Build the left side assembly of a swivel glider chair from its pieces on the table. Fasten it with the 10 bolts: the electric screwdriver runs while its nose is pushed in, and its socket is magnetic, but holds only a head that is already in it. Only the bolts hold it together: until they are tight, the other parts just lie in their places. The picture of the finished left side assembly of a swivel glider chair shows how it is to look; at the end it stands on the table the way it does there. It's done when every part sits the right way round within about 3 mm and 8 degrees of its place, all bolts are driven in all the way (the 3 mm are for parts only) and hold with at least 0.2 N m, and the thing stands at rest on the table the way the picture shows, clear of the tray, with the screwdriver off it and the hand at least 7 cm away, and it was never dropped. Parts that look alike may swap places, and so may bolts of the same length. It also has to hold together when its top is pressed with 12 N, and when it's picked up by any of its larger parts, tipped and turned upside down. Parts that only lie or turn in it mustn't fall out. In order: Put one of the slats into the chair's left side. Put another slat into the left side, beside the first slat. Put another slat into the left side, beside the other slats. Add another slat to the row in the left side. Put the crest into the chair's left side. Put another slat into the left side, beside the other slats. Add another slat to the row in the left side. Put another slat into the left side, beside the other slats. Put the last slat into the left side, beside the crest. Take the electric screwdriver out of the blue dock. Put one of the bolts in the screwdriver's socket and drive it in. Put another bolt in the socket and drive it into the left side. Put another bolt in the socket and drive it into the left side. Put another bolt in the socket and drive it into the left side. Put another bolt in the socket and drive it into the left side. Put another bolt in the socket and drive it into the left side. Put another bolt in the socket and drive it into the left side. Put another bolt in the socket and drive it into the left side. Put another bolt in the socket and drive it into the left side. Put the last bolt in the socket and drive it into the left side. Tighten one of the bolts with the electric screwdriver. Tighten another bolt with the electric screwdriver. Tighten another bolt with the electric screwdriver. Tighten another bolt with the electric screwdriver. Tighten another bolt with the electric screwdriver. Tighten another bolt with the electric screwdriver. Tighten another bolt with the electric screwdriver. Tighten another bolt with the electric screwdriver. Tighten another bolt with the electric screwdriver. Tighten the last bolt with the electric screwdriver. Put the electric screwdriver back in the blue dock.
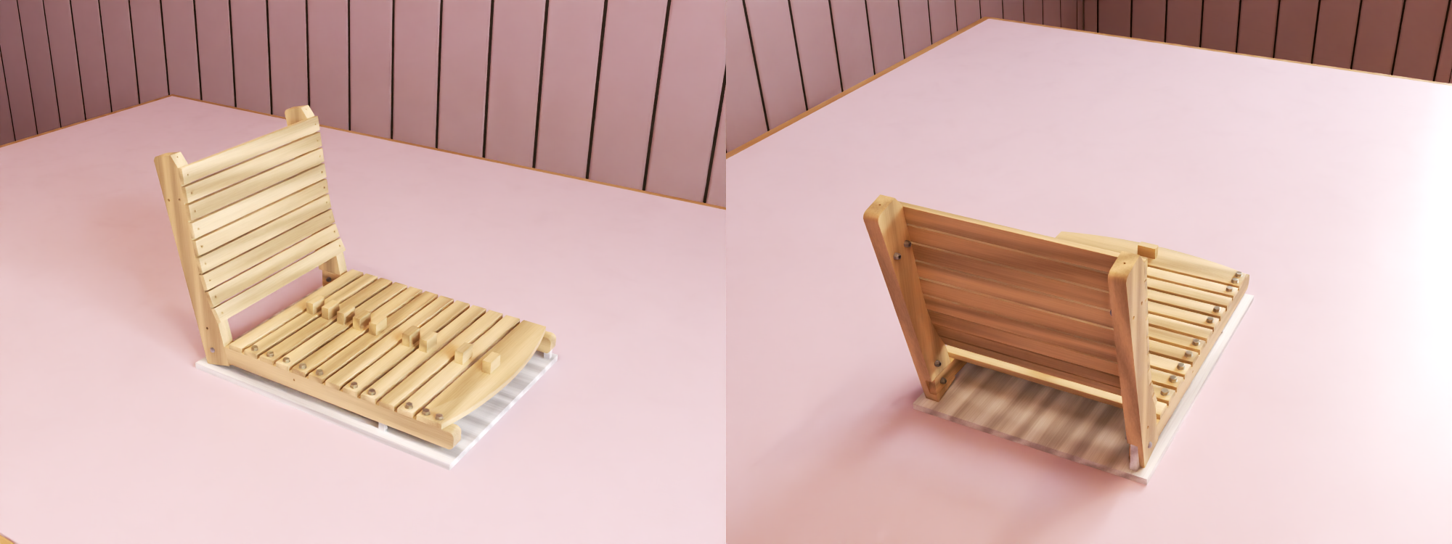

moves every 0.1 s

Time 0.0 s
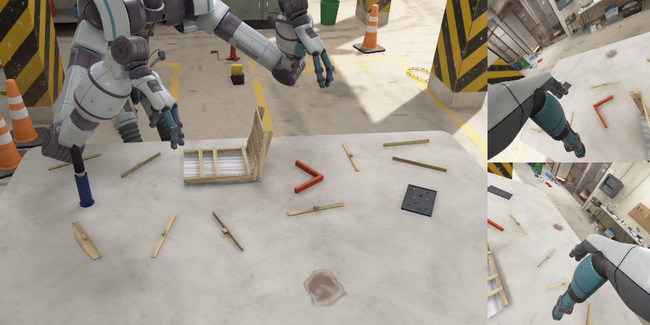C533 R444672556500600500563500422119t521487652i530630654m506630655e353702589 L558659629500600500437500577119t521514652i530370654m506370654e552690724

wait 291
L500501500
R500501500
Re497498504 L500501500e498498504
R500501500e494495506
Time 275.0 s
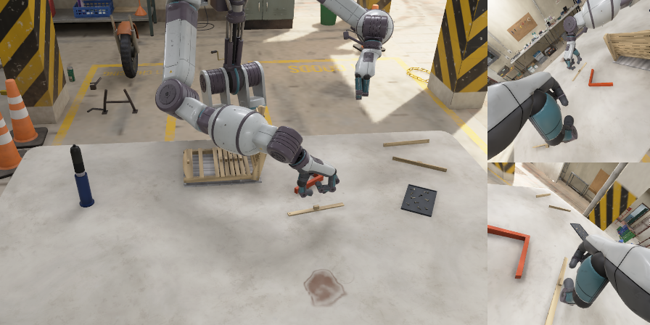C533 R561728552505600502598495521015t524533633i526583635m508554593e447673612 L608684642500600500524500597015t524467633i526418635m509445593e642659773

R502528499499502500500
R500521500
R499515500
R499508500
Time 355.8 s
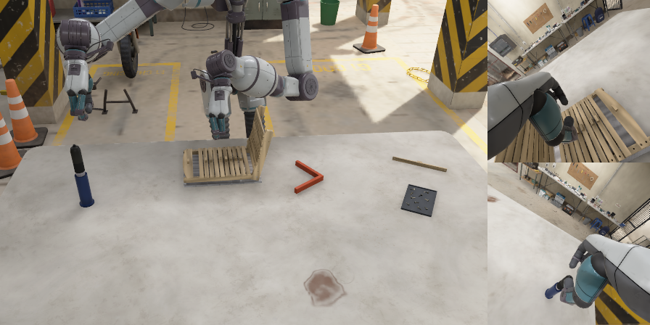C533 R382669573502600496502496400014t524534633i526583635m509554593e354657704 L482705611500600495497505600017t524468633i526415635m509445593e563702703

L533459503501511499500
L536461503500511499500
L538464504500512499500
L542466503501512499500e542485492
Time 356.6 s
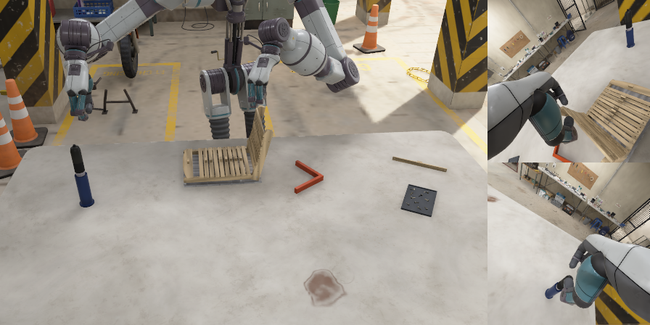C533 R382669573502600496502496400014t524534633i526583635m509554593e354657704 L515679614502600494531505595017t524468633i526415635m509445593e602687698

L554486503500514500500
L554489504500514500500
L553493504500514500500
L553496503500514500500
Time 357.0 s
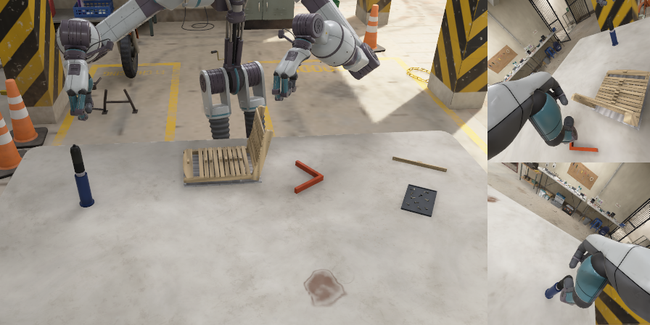C533 R382669573502600495502495400014t524534633i526583635m509554593e354657704 L541673615501600493553505585017t524468633i526415635m509445593e624676709

L553498503500515500500
L554499504500515500500
L554500504500515500500
L554502503500515500500
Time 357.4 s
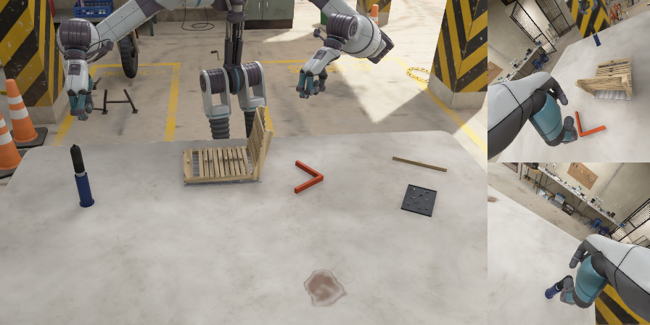C533 R382669573502600496502495400014t524534633i526583635m509554593e354657704 L564673617500600492571505570017t524468633i526415635m509445593e640665723

L553504501500515500500
L553504501500514500500
L553503501500514499500
L553501502500515499500
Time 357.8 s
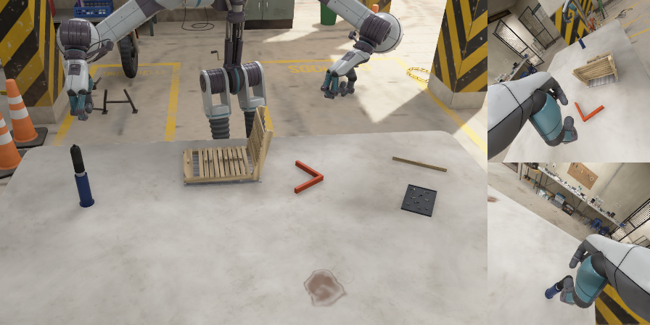C533 R382669573502600496502496400014t524534633i526583635m509554593e354657704 L586674618499600491585506552017t524468633i526415635m509445593e648655732

L552500502500515500500
L553502502500515500500
L554504502500514499500
L552508502500514499500
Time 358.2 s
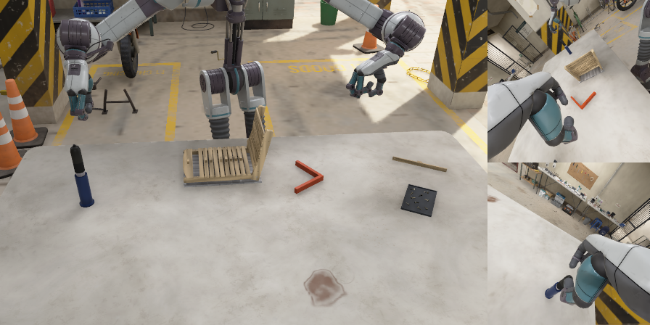C533 R382669573502600496502496400014t524534633i526583635m509554593e354657704 L609675619497599490594507532017t524468633i526415635m509445593e652649735

L550512502500514499500
L549516503501514499500
L548519504501514499500
L546523503500514499500
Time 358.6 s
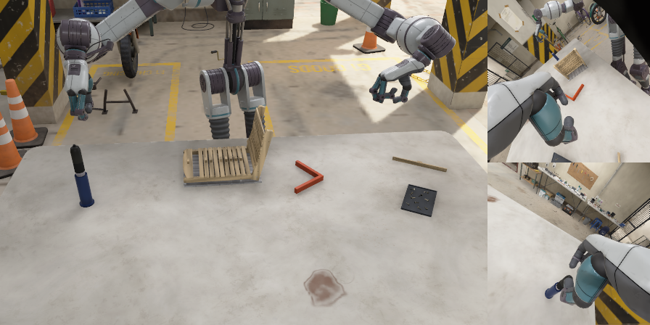C533 R382669573501600496502496400014t524534633i526583635m509554593e354657704 L630682620494599490599507511017t524468633i526415635m509445593e653647733

L544527503500513498500
L542529502501512498500
L540532501501512498500
L536539501500512499500
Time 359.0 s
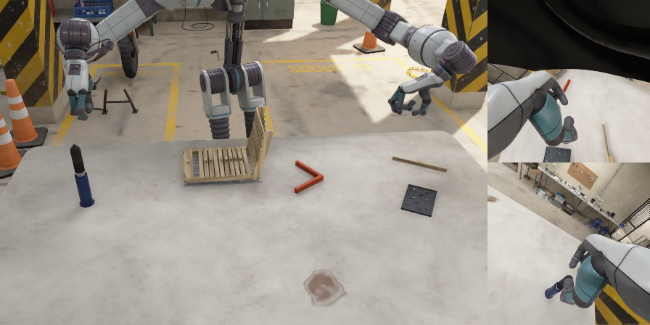C533 R382669573501600496502496400014t524534633i526583635m508554593e354657704 L649695621492599490599507492017t524468633i526415635m509445593e652647726

L533544502500512499500
L531545502501511498500
L529544501501511497500
L526546502500510498500
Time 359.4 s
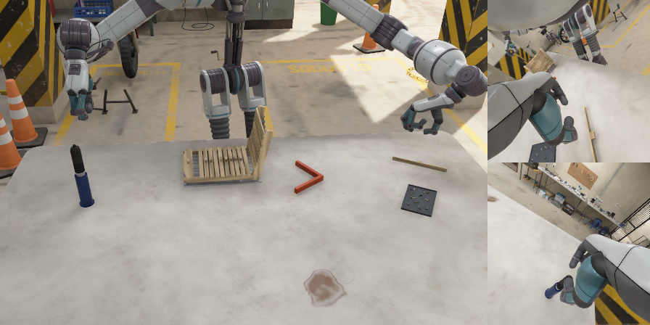C533 R382668573501600496502496400014t524534633i526583635m508554593e354657704 L662714621490599490597508476017t524468633i526415635m509445593e649649716

L522547503500509498500
L515544501501508498500
L509539499501507498500
L504533498
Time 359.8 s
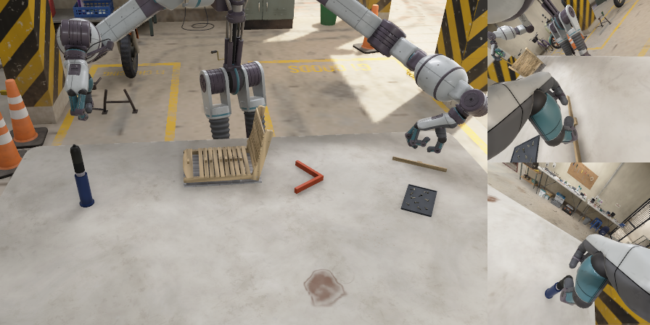C533 R382668573501600496502496400014t524534633i526583635m508554593e354657704 L668731622488599491594508466017t524468633i526415635m509445593e644651704

L501528499501502497500
L499521500
L499514501
L500507501
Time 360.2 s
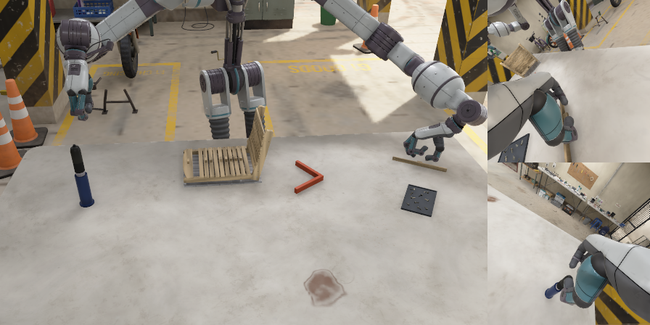C533 R382669573501600496502496400014t524534633i526583635m509554593e354657704 L668739622490599491593506465017t524468633i526415635m509445593e640653699

hold
hold
hold
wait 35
L500502500
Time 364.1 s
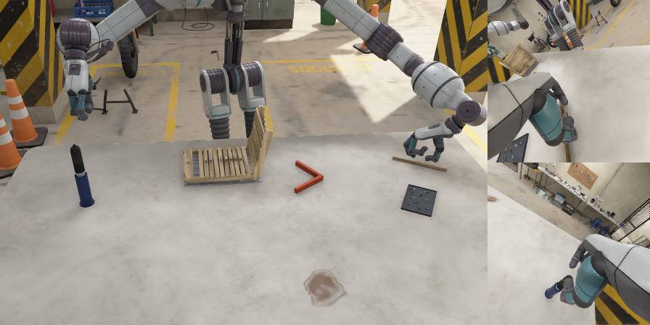C533 R382669573502600496502496400014t524534633i526583635m508554593e354657704 L668740622491599492593506465017t524468633i526415635m509445593e640653699

L500505500
L500507499500500501500
L501508499
L499506497
